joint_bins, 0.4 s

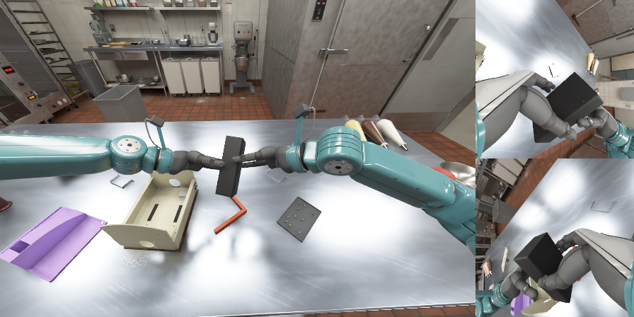R joints 73 46 -60 126 62 -57 144, 495 -19 252, 6 98 -19, 69 -18 -71, 69, tips 15 7 124, 20 90 126, 4 91 125. L joints -65 134 60 110 164 -15 50, 494 18 238, -27 -96 -1, -68 18 71, 96, tips 15 10 123, 21 -103 125, 4 -104 125. Torso joints 229. Base. Head -2 41. Camera 186 -3 531, 75 -3 -66, -4 -100 0

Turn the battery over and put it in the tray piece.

128 128 128 128 128 128 128 144 128 128 128 128 128 128 128 128 128 128 128 128 128 128 128 128 228 128 121 128 128 132 128 128 133 128 128 128 128 128 128 128
